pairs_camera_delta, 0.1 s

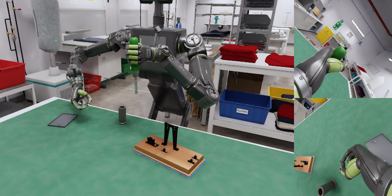R -290 41 1164, 80 58 -14, -57 69 -44, 0, tips 18 39 107, 19 51 108, 6 44 71, -10 40 63, -21 40 57. L -110 -192 908, -98 -1 -19, -18 -23 96, 0, tips 35 -63 103, 20 -36 70, 5 -34 70, -9 -31 65, -21 -30 63. Base. Camera 562, 1 -93 -36

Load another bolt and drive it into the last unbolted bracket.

R: position x=+21 y=-2 z=-12 rotation rx=-5.5 ry=-1.8 rz=-6.7 thumb thumb_x=+1 thumb_y=+1 thumb_z=+0 index index_x=+0 index_y=-1 index_z=-1 middle middle_x=+0 middle_y=+0 middle_z=-1 little little_x=+0 little_y=+0 little_z=+0 | L: position x=-39 y=-10 z=+29 rotation rx=+0.1 ry=+3.0 rz=+0.5 thumb thumb_x=-1 thumb_y=-2 thumb_z=-2 index index_x=+1 index_y=-8 index_z=-15 middle middle_x=+0 middle_y=-11 middle_z=-11 ring ring_x=-1 ring_y=-13 ring_z=-11 little little_x=+0 little_y=-10 little_z=-15 | base forward=+0 left=+0 turn_left=+0.0
